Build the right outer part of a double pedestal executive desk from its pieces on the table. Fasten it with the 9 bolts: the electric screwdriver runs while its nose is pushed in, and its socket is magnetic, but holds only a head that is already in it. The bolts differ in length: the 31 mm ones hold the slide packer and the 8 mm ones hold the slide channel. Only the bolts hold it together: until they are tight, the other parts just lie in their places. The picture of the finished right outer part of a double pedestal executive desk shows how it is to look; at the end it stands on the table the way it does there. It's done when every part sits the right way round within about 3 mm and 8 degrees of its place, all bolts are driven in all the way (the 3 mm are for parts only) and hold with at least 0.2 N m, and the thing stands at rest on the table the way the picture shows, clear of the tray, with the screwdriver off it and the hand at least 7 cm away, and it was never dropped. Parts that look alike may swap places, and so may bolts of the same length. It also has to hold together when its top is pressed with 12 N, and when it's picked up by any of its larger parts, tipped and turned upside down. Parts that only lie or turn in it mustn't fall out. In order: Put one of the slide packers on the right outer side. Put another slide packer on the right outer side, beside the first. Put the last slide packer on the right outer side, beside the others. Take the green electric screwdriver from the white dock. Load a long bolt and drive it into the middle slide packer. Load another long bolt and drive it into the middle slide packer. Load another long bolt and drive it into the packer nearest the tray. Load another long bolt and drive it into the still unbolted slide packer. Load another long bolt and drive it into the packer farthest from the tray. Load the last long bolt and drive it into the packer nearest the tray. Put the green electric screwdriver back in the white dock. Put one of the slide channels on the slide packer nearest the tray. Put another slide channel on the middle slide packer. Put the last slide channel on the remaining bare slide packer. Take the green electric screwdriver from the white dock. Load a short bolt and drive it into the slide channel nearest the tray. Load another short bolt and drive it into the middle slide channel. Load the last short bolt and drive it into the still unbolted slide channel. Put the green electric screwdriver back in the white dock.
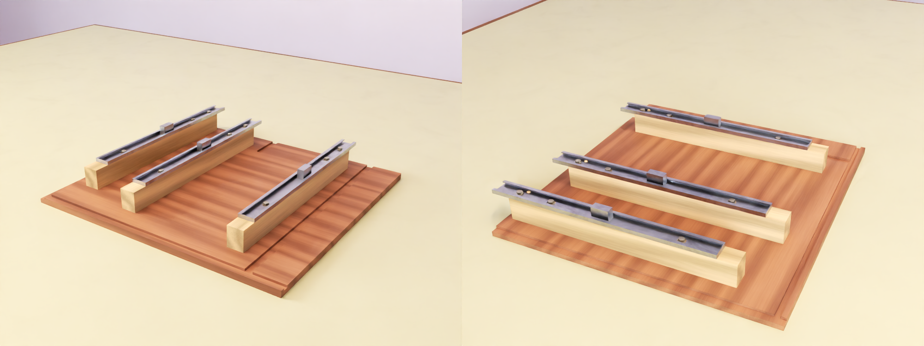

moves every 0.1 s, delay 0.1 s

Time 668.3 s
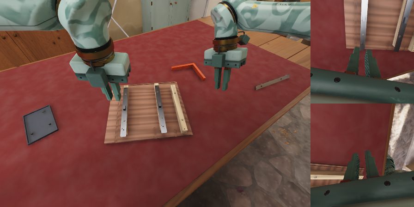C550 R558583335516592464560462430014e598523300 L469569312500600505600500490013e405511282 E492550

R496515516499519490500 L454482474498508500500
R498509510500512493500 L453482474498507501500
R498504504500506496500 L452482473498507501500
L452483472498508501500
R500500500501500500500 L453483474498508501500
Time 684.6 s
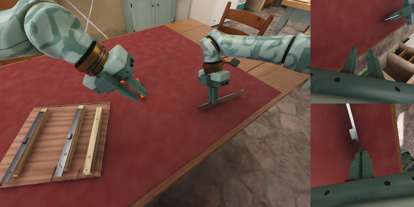C550 R559603337518589459535455418003e592535304 L493568313561579507579439503022e394527279 E492550

R494461495500496507500 L540517511498496491500
R490462492500492512500 L529515508499498495500
R484468487501488518500 L517510504
R480475483503485523500 L509506502501499499500
R478483482504483525500 L504503501
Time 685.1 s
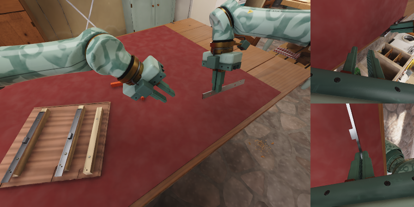C550 R554584334506592461552464423003e598527301 L512576319570571508571430510022e406536288 E492550

R477489482505482524500
R477494482507483523500
R476497482509483524500
R476500481510483524500
R476502481512483524500
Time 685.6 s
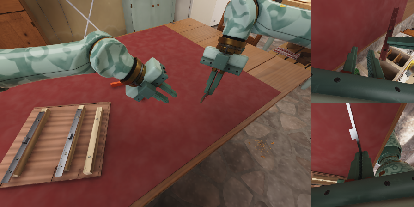C550 R542579325477592470582502444003e610532294 L513577319570571509570429510022e407537288 E492550

R477503481514483524500
R478504481515484522500
R478505481516485521500
R478506481517485520500
R479505482517487519500
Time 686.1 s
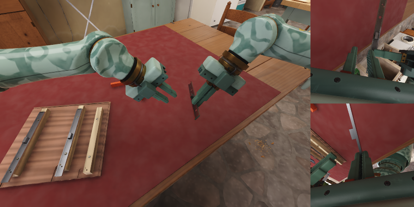C550 R530580315448583481585548477003e619542286 L513577319570571509570429510022e407537288 E492550

R481503485517489517500
R485502489513492513500
R491501493508495508500
R496500497504497504500
hold
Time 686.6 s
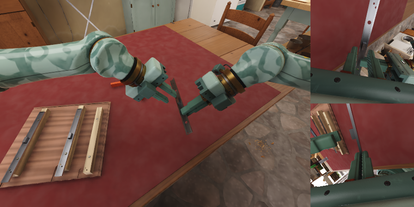C550 R521582308431571490571570507003e623547279 L513577319570571509570429510022e407537288 E492550

R499500499
hold
hold
hold
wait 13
L500499499500500500493
